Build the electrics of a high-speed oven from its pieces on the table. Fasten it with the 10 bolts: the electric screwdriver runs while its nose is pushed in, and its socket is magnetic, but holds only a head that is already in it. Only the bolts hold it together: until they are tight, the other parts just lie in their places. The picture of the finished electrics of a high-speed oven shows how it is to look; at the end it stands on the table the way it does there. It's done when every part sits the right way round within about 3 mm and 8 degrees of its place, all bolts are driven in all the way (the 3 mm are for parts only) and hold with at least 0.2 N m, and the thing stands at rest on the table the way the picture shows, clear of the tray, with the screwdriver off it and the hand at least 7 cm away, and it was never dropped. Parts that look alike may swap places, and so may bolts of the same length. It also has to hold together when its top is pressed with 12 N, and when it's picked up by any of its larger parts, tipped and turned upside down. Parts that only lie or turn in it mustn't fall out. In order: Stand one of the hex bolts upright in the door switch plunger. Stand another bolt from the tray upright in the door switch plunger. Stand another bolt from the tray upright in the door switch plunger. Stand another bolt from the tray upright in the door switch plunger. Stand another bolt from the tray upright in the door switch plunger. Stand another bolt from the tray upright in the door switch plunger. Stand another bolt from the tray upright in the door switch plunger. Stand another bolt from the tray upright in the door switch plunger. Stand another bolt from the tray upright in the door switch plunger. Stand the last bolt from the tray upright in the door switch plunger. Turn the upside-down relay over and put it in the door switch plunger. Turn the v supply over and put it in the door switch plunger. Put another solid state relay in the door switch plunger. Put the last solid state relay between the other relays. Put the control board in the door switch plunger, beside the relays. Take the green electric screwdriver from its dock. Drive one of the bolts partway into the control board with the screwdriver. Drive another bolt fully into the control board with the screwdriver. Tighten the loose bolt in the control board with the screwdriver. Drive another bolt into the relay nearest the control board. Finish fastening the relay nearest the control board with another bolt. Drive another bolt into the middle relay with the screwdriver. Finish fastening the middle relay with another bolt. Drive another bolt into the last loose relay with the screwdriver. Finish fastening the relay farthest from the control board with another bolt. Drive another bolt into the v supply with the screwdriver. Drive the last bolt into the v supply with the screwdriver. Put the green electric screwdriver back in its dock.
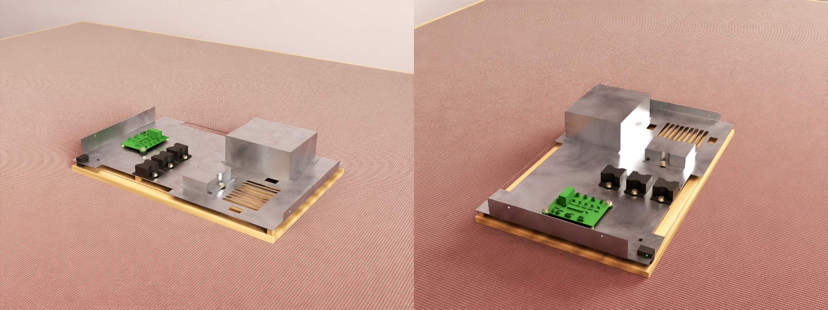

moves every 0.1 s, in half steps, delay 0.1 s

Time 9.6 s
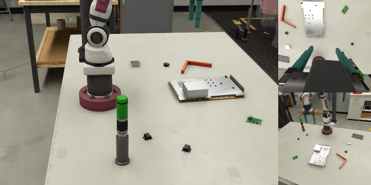C528 R551600575500600501511501401080

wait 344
R498502501
R491506509
R481514521
R468528538
R459538552500498500500
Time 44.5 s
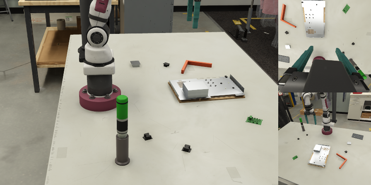C528 R547603580500600500511500401080

R454544564
R451548572501496502500
R451548576
R452548578503496501500
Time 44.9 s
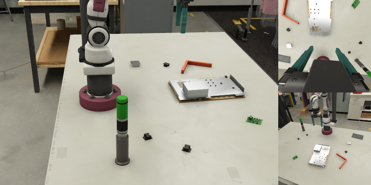C528 R538612593500600499513499401080

R454548579
R453548580503498501460
R452550578503496501460
R450552574503496501460
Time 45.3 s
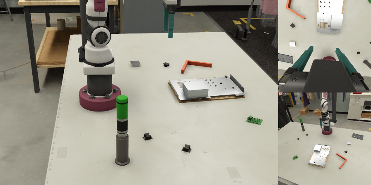C528 R528623610500600499515499401073

R449552573503496501460
R445552573503496501466
R440550568
R437550565504498503500
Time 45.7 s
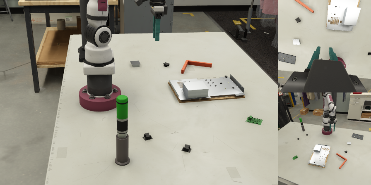C528 R516635625501600498517498402018

R433552563504496503500
R430550557
R427550555504496503500
R424550554504496503500
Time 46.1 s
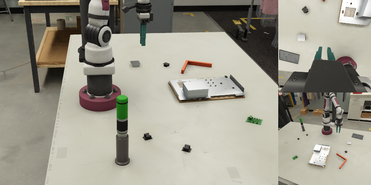C528 R502646638501600499519499402018

R423548556
R425544560504496503500
R429542563
R431542564504496503500
